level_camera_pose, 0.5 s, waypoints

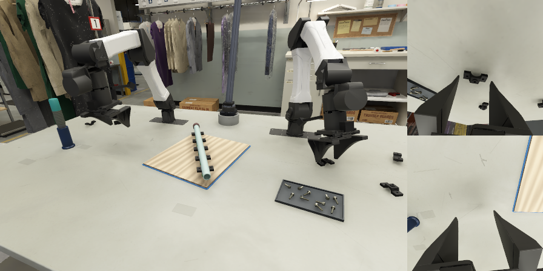R -316 267 739, 3 100 6, 94 0 -35, 75. L 370 358 600, 8 94 -33, 97 0 24, 64. Camera 381, -2 41 91, 100 4 0
R421567435503600506594500465075 L593590400508594467597500524064

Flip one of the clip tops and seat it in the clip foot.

L592591400508594467597500523064
